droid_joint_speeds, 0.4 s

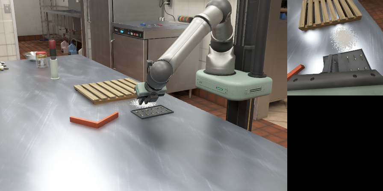R joints -47 60 -30 76 -13 74 -52, 570 146 48, -8 -71 -70, -99 12 -1, 14. Torso joints 447. Base. Camera 1164 1213 455, -46 -83 -30, -87 49 0

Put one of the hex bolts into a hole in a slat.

[-0.14, 0.15, 0.03, -0.15, -0.14, 0.06, -0.01, 0.87, 0.000, 0.000, 0.000, 0.000]
